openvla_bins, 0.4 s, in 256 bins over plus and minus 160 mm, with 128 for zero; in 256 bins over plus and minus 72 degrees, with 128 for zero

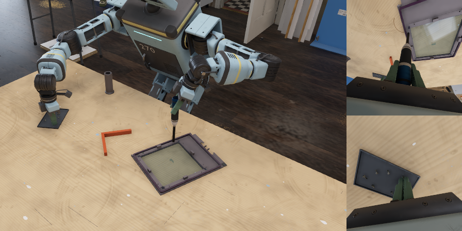R -539 28 1566, -4 81 59, 56 51 -66, 2. L 2 -28 1393, -46 73 50, 7 59 -80, 30. Base. Camera 989, 4 -80 -59

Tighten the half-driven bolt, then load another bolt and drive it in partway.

128 128 128 128 128 128 1 128 120 122 128 128 128 0 128 128 128
